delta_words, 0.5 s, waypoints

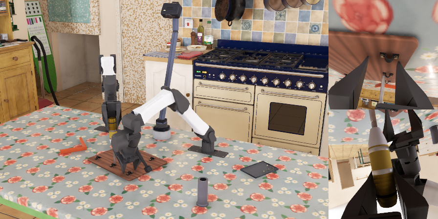R -235 650 1669, 13 48 -87, 99 -1 14, 36. L -161 816 1597, -28 85 44, -83 2 -56, 56. Camera 1600, 0 32 95, 100 1 0

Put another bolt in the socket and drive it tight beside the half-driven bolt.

R down 2 near 1 tipaway 0 close 10 L right 0 open 1
